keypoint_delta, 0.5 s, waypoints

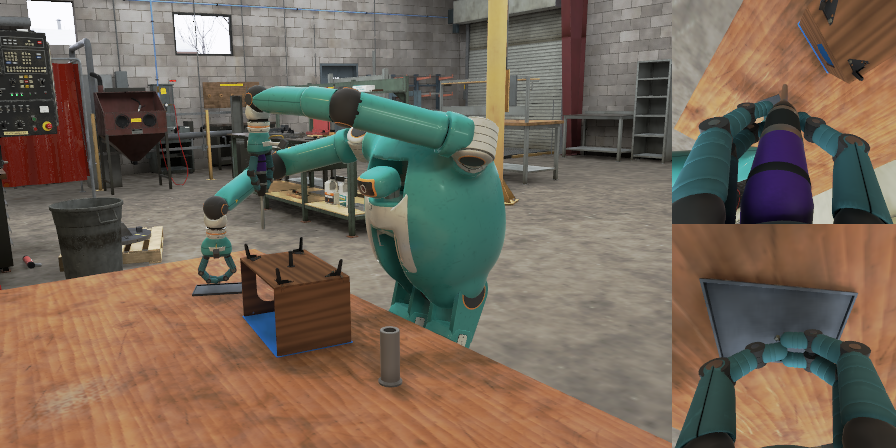R -377 538 1778, -6 100 7, -97 -4 -23, 0, tips 0 -5 128, 12 5 130, -12 5 130. L -217 228 1676, -3 100 4, -32 3 -95, 21, tips 0 20 144, 12 -19 146, -12 -17 146. Base. Camera 1319, -1 20 98, 100 3 0

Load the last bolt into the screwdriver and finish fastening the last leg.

R502465503502500491502500491t500502499i500500499m500498499 L500499500505500514496500486t500472486i500526489m500520491 B500500500
